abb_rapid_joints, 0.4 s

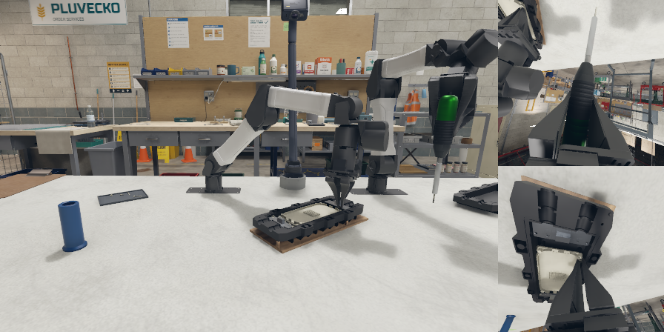R joints 54 48 50 80 105 82, 335 82 55, 23 -12 -97, 46 89 0, 6. L joints -12 -9 95 54 48 -39, 405 275 254, 60 -56 -57, 68 73 0, 35. Camera 1019 -143 312, -97 -3 -22, -3 100 0
T_ROB_R: MoveAbsJ [54.4,48.5,49.7,79.9,104.9,81.7], vmax, fine, tool0;
T_ROB_R: g_MoveTo 5.8;
T_ROB_L: MoveAbsJ [-11.5,-9.3,95.1,53.8,47.9,-38.6], vmax, fine, tool0;
T_ROB_L: g_MoveTo 35.2;

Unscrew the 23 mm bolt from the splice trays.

T_ROB_R: MoveAbsJ [54.3,44.8,56.5,68.6,100.5,45.7], vmax, fine, tool0;
T_ROB_R: g_MoveTo 0.0;
T_ROB_L: g_MoveTo 24.9;
